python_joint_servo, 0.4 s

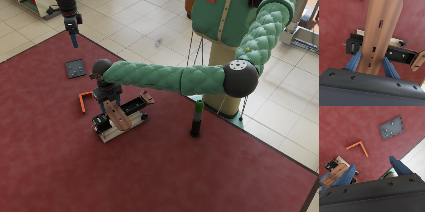R joints 90 71 -87 115 -89 93 85, 675 -423 309, 0 0 -100, -64 -77 0, 99. L joints 89 16 -102 90 -92 77 -29, 778 -105 151, 0 0 -100, -97 24 0, 62. Torso joints 708. Camera 1254 583 1057, -51 -44 -74, -65 76 0
right.servo_j([1.567, 1.239, -1.512, 2.016, -1.555, 1.617, 1.475])
right.gripper.move(0.099)
left.servo_j([1.549, 0.278, -1.788, 1.568, -1.598, 1.341, -0.512])
left.gripper.move(0.062)
torso.move(0.708)

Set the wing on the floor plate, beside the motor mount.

right.servo_j([1.566, 1.240, -1.512, 2.015, -1.555, 1.616, 1.474])
left.servo_j([1.547, 0.278, -1.790, 1.568, -1.600, 1.340, -0.511])
left.gripper.move(0.052)
